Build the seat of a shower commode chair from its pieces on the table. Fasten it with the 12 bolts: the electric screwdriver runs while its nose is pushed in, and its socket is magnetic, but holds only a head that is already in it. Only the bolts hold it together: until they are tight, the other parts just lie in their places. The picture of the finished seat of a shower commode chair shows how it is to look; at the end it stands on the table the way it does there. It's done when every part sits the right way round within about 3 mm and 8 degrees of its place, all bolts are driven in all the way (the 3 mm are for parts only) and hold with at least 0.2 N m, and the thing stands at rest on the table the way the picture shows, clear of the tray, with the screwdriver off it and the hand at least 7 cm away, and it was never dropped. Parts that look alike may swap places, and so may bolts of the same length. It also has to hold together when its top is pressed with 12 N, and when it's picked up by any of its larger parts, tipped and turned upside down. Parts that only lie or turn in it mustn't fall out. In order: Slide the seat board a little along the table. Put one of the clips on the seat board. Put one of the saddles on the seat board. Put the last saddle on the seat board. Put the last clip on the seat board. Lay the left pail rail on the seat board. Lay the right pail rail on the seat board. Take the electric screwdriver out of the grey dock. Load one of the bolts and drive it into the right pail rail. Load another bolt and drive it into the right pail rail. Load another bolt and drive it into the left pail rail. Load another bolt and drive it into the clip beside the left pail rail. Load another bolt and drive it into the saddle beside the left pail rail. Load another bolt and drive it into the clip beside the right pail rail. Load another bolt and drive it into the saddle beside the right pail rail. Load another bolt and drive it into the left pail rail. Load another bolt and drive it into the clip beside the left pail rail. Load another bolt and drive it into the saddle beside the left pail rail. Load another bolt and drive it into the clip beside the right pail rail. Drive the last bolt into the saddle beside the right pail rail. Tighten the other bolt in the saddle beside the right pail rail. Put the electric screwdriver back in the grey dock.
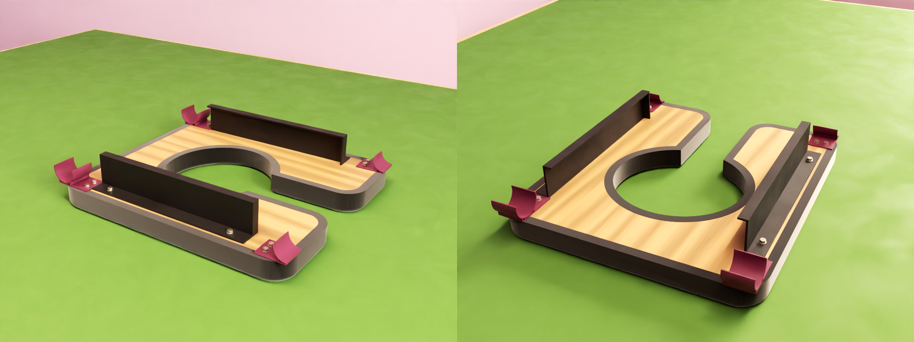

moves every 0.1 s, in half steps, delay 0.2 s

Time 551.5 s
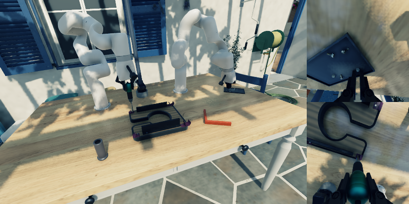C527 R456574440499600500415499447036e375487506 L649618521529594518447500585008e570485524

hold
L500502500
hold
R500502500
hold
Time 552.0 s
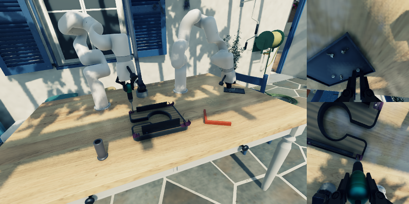C527 R456574440499600500415499447036e375487506 L649618521529594518447500585008e570485524

hold
hold
hold
hold
hold
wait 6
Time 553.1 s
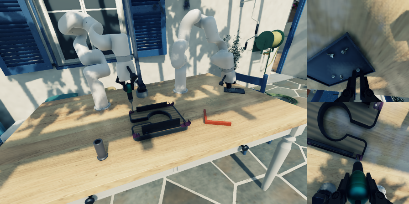C527 R456574440499600500415499447036e375487506 L649618521529594518447500585008e570485524

R500500500
R500498502
hold
R502498500
hold
R500500498
hold
R500500500
hold
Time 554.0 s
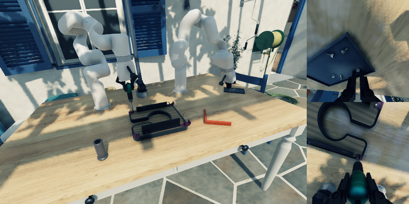C527 R456574440499600500416499447036e375487506 L649618521529594518447500585008e570485524

hold
hold
hold
hold
hold
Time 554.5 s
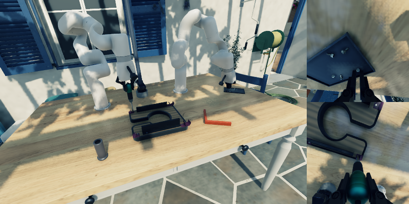C527 R456574440499600500415499447036e375487506 L649618521529594518447500585008e570485524

hold
hold
hold
hold
hold
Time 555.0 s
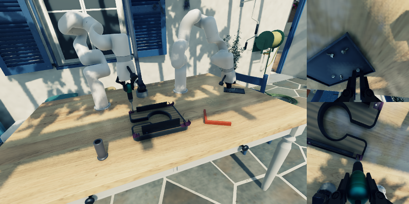C527 R456574440499600500415499447036e375487506 L649618521529594518447500585008e570485524

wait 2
R502500500
hold
R500498502
hold
R498498502
R498498500
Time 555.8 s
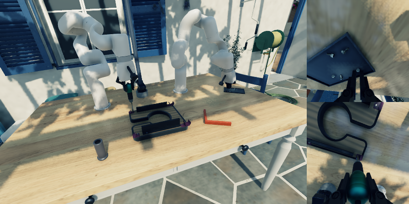C527 R456574441500600499415499447036e375487506 L649618521529594518447500585008e570485524

R498498498
R500500496
R502500496
hold
R502500502
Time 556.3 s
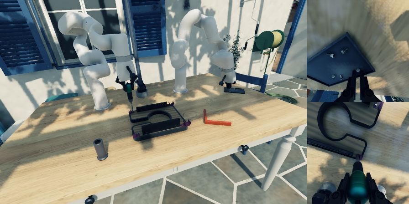C527 R456574440499600500415499447036e375487505 L649618521529594518447500585008e570485524

hold
R500500502
hold
hold
hold
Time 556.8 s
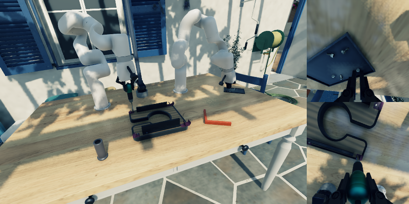C527 R456574441499600499415499447036e375487506 L649618521529594518447500585008e570485524

hold
hold
hold
hold
hold
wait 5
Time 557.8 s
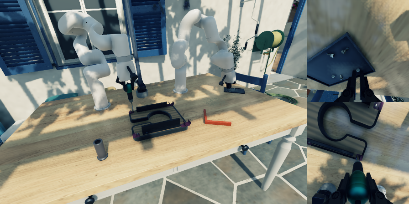C527 R456574440500600499415499447036e375487506 L649618521529594518447500585008e570485524

hold
hold
hold
hold
hold
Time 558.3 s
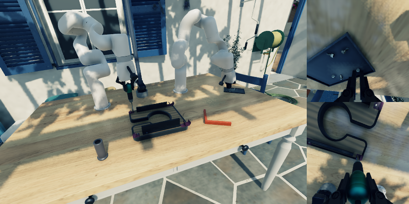C527 R456574440500600499415499447036e375487506 L649618521529594518447500585008e570485524

hold
hold
hold
hold
hold
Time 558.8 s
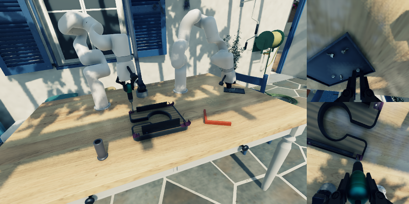C527 R456574440500600499415499447036e375487506 L649618521529594518447500585008e570485524

hold
hold
hold
hold
hold
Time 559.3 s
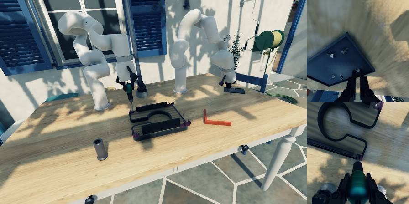C527 R456574440500600499415499447036e375487506 L649618521529594518447500585008e570485524

hold
hold
hold
hold
hold
hold
